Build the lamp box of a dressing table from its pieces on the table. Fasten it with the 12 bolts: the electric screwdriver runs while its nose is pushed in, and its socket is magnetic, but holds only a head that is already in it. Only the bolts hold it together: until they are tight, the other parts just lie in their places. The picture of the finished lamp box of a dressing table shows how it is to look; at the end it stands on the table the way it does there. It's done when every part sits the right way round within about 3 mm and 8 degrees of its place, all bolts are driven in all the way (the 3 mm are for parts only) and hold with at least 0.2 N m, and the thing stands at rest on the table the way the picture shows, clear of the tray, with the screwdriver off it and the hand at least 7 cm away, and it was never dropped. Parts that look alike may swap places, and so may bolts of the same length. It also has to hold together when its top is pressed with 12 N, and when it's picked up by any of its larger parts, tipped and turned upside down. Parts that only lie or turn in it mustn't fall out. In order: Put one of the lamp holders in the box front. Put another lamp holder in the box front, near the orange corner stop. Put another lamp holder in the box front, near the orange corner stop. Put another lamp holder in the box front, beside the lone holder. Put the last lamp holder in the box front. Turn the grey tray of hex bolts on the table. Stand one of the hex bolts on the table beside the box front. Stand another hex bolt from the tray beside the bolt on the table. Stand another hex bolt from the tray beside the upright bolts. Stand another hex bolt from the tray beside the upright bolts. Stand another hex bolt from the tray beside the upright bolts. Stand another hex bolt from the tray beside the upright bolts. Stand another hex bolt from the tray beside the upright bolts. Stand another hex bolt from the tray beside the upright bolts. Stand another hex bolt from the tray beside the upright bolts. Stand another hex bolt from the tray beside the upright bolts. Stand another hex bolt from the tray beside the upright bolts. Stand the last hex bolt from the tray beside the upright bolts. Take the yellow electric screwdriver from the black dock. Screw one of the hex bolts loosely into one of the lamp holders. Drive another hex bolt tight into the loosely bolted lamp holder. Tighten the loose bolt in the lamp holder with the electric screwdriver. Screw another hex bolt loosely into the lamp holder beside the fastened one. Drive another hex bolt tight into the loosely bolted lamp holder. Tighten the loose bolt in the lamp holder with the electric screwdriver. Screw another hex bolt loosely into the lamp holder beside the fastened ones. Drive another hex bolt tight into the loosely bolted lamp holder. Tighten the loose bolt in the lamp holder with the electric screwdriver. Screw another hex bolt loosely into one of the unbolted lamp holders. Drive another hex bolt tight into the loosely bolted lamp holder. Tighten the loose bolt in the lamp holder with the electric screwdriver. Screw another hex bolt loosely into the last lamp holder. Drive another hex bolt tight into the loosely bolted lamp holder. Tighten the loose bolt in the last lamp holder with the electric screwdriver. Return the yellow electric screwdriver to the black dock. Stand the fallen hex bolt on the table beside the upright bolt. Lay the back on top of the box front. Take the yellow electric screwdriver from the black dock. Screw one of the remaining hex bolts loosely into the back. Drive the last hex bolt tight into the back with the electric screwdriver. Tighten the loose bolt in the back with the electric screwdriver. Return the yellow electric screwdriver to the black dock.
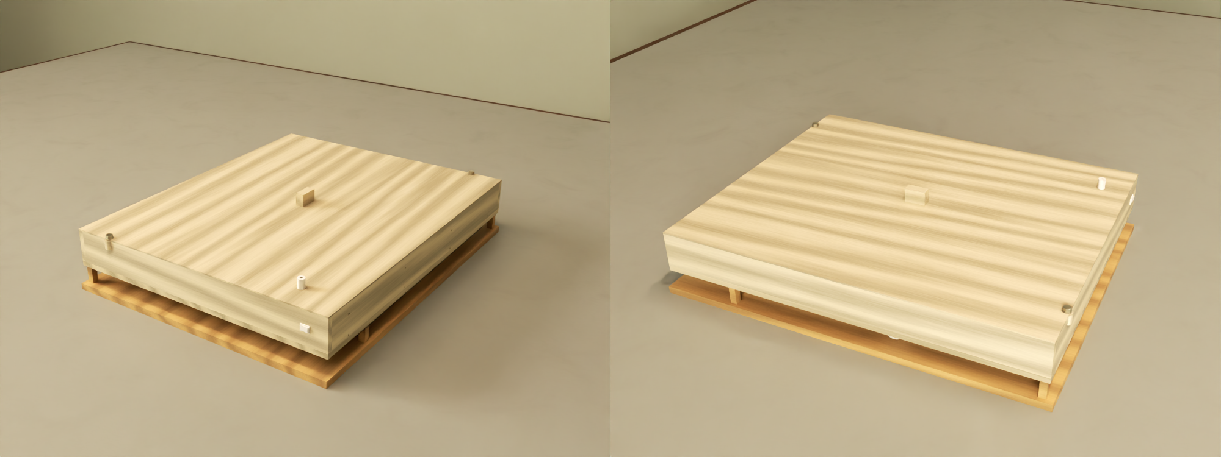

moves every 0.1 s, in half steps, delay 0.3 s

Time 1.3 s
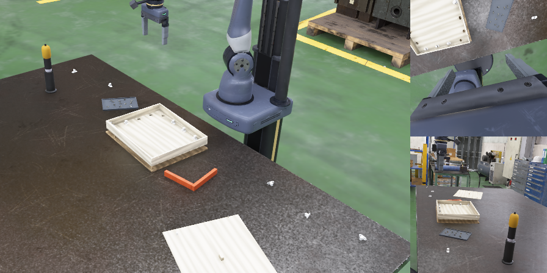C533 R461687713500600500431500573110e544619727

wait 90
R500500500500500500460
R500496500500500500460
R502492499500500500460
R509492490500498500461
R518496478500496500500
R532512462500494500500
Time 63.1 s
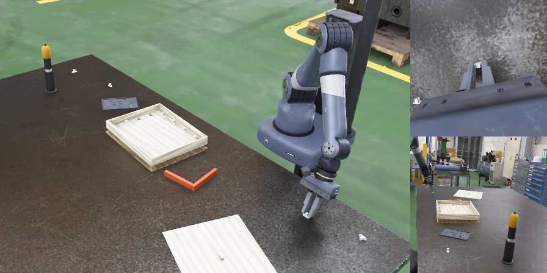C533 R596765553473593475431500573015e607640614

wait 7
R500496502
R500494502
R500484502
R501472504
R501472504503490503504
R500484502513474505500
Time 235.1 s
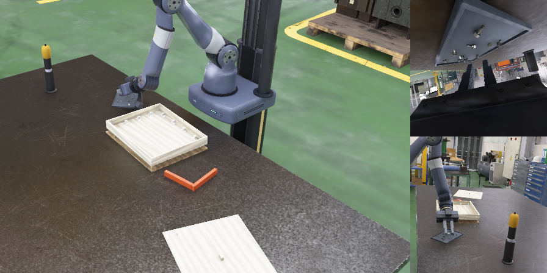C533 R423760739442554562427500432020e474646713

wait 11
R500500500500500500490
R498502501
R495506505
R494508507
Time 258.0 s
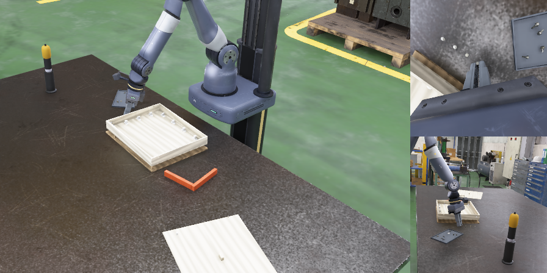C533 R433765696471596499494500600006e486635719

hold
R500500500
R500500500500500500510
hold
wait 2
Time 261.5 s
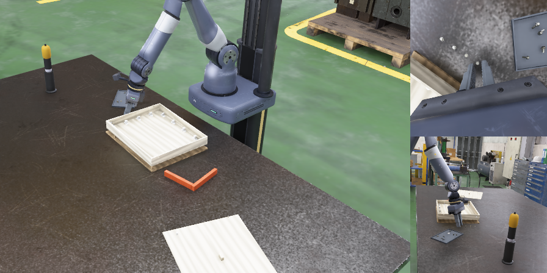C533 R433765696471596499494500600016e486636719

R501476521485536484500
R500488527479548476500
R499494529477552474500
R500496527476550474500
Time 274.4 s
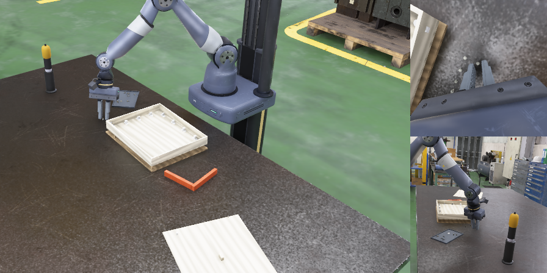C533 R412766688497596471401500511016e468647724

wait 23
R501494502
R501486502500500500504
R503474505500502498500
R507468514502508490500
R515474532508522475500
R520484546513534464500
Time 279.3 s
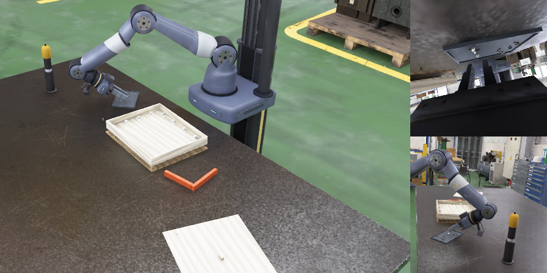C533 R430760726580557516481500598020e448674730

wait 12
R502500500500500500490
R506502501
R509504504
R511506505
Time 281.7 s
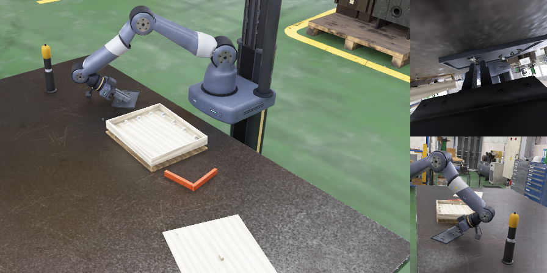C533 R432764727581557516480500598010e448675730

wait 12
R502498500500500500497
R502498500500500500507
R502498500500500500497
hold
hold
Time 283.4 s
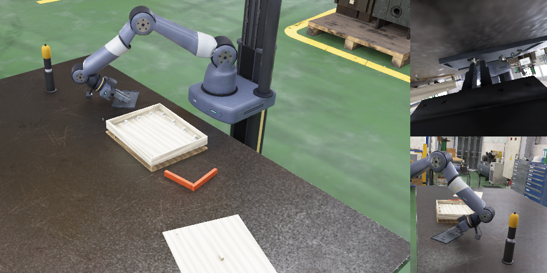C533 R432764727581557516480500598007e448675730

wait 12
R502496500
R502492500
R500486500500500502500
R500480500498500501500
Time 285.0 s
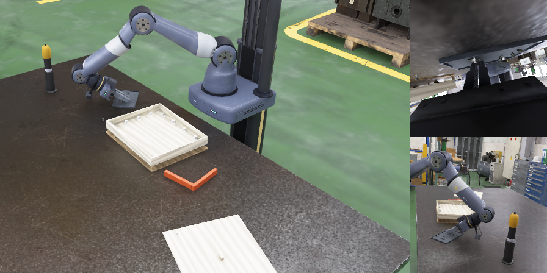C533 R432764727581557516480500598006e448675730

R499478496490498506500
R492482484472490516500
R487488470457482527500
R486494466452478530500
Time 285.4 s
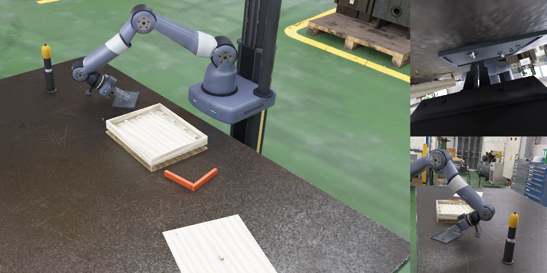C533 R432761727580558516480501598006e449673730

R486498464451476531500
R485500461451474533500
R485498461455472534500
R482500463459472535500
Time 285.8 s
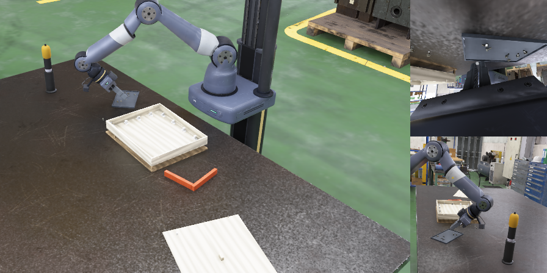C533 R430759722568573506467523592006e454662731

R481500460460470540500
R481502458463468541500
R483502459467466543500
R483502459471466544500
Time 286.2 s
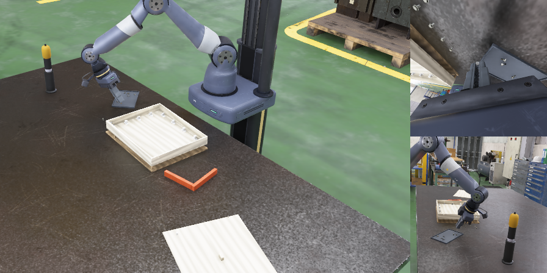C533 R426759713548587490441540571006e461653732

R482502456475464545500
R480506456480462547500
R481508458485464544500
R485510468492472535500
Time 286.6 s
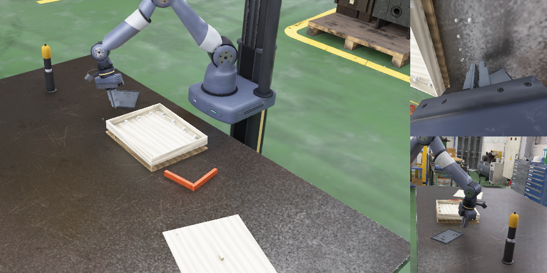C533 R422760704522594476415531542006e468646731

R491514477496480526500
R497516489
R499514496499498504500
R500510500
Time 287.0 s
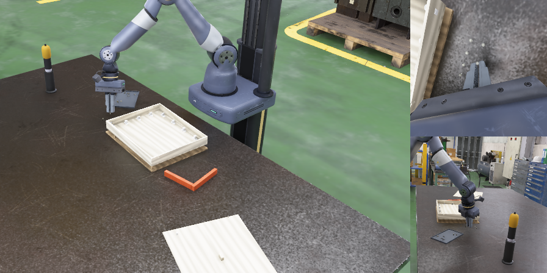C533 R417762695500595468401505516006e471643729

R501508502
hold
hold
R502500500
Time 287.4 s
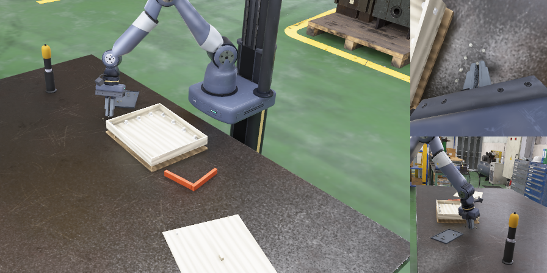C533 R417765693496594467401499512006e470644728

hold
hold
R502500500500500500510
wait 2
R500498500
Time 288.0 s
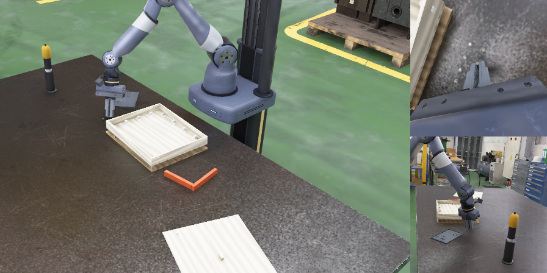C533 R417766693496594467401499512006e470644728

hold
hold
hold
hold
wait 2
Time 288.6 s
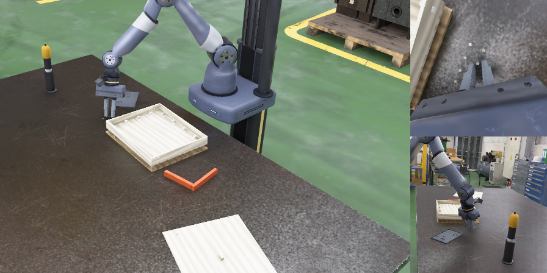C533 R417766693496594467401500512016e470644728

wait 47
R502494500
R501482502498502500500
R501468506497506497500
R503468513494518492500
R507476520487538487500
R508486527482550479500
R508490529481552477500
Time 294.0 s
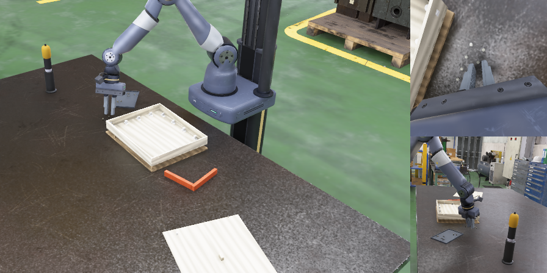C533 R417762694496594466401501514016e472642729

R508492529479554476500
R508494527481552477500
R508496527481550475500
R508496527479552474500
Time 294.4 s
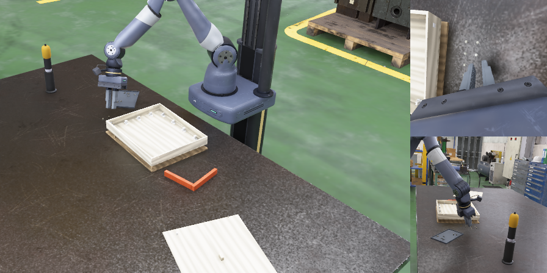C533 R418758699496590457412517544016e473640735

R508496529479552474500
R508498529480550473500
R508498527480550473500
R508498527480550473500
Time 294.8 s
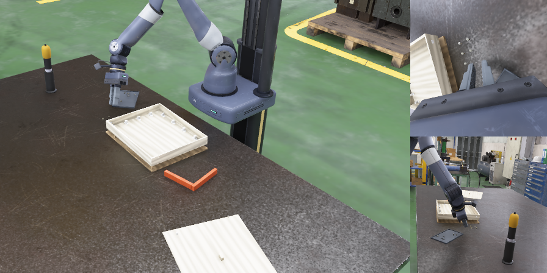C533 R420757704492584446440540570016e473639741

R508498527479550474500
R508498527479548474500
R508498527478548472500
R506500526478548472500
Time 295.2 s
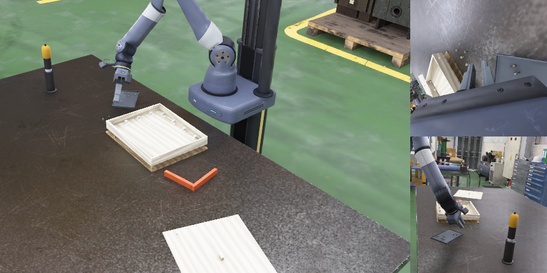C533 R421757711486577437481560578016e473640747

R506500528477548474500
R508498527476548474500
R508498527476548474500
R508498527476548474500
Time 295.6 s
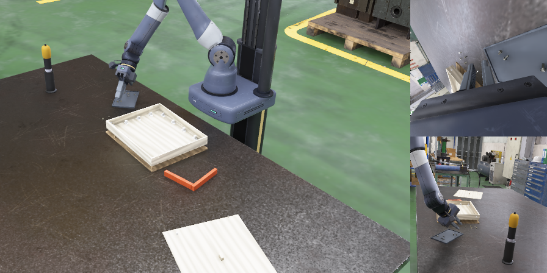C533 R423757716477570432521572566016e473640752

R508498527476548474500
R508500527474548473500
R508500527474548473504
R506498526475546475500
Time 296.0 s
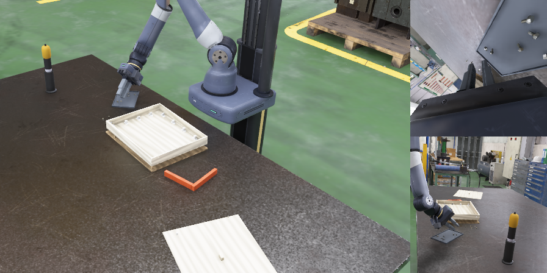C533 R424757722465563430556574538016e473640757

R506498526475546475500
R508498529473548475500
R509500529471548476500
R509500531471548476500
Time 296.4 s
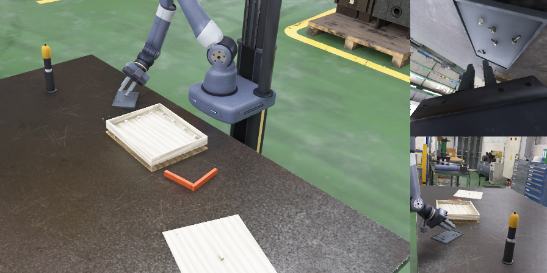C533 R426757728452557434577563499020e473641762

R507500531471548476500
R507500531470548478500
R509504531472548479500
R509504531472548481500
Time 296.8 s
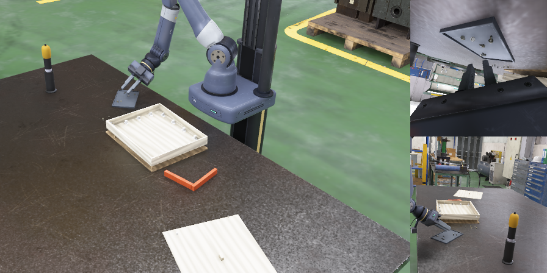C533 R428757735440554441580544458020e474641765

R508506529471546483500
R506510526473542483500
R505512522480530487500
R503510511490516491500
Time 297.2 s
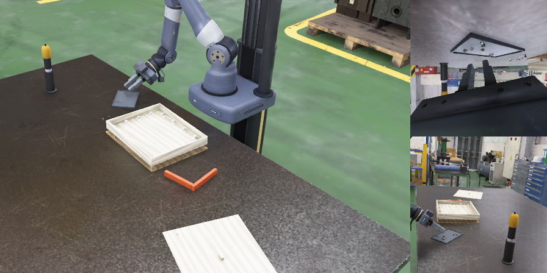C533 R429757741429553454563519424020e474642767

R501506502
hold
R500500500500500500500
hold
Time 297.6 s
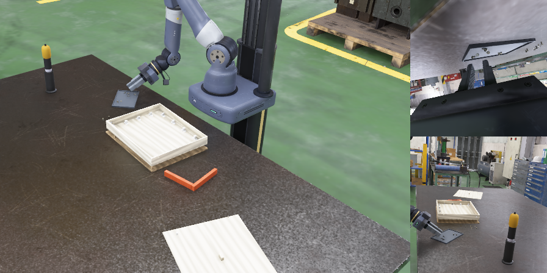C533 R430759746424554463544501410020e473644769

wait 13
R500502498500500500490
R497504495
R493506494
R493508494
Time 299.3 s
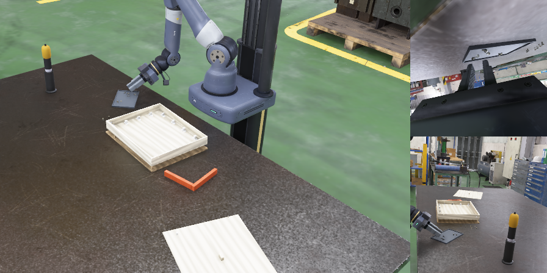C533 R430760746424554463544500410020e472644769

R495510495
R497512495
R500512498
R502510500
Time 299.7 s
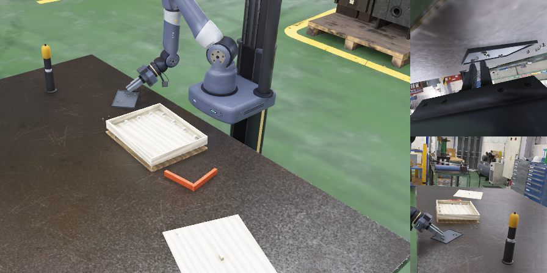C533 R429762745424554463544500410010e470645768

hold
hold
hold
hold
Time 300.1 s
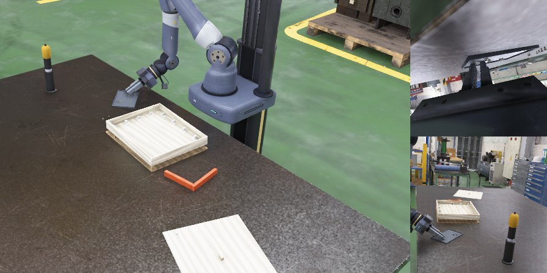C533 R429764744424554463544500410010e468648768

hold
hold
R500500500
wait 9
R500500500500500500497
hold
hold
hold
hold
